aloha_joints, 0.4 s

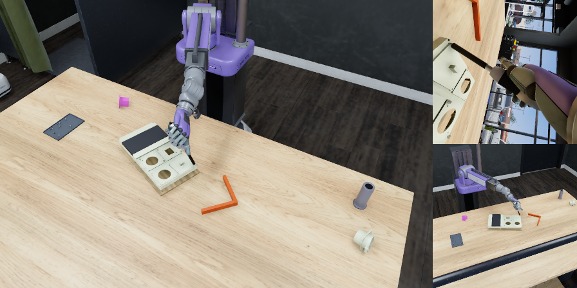R joints -26 89 81 -42 -24 -18, 761 264 159, 74 -41 -52, 56 81 15, 0, tips 65 96 79, 21 44 85, 5 35 81, -11 33 77, -28 41 74. Torso joints 530. Base. Camera 1430 808 1021, -63 -33 -71, -47 88 1
[-0.460, 1.552, 0.081, -0.729, -0.415, -0.312, 0.00, 0.065, 0.096, 0.079, 0.021, 0.044, 0.085, 0.005, 0.035, 0.081, -0.011, 0.033, 0.077, -0.028, 0.041, 0.074, 0.530, 0.000, 0.000, 0.000]

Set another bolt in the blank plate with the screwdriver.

[-0.460, 1.559, 0.082, -0.701, -0.419, -0.343, 0.00, 0.065, 0.095, 0.080, 0.021, 0.042, 0.081, 0.005, 0.035, 0.076, -0.011, 0.032, 0.072, -0.028, 0.040, 0.073, 0.530, 0.000, 0.000, 0.000]
